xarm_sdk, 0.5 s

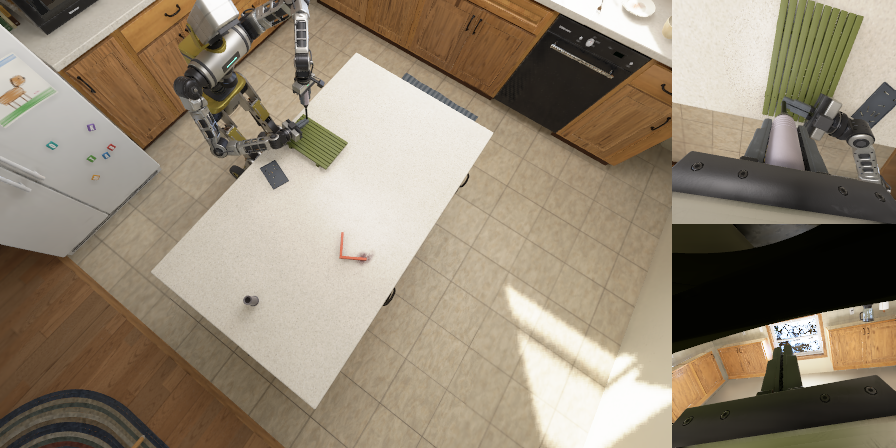R 453 73 93, 24 97 -10, -97 24 0, 2. L 457 81 252, 0 0 -100, -7 -100 0, 34. Base. Camera 1066 -690 1364, -13 27 -95, 85 53 4
right.set_servo_cartesian([452.6, 72.9, 92.6, 179.5, 84.1, -104.5])
right.set_gripper_position(13)
left.set_servo_cartesian([457.4, 80.7, 251.8, 179.9, 0.2, -4.2])
left.set_gripper_position(261)
base.move(0.0, 0.0, 0.0)

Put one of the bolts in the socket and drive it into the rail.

right.set_servo_cartesian([452.2, 72.9, 94.7, 180.1, 84.5, -103.8])
right.set_gripper_position(3)
left.set_servo_cartesian([456.2, 80.9, 248.4, 179.8, 0.1, -4.2])
left.set_gripper_position(184)
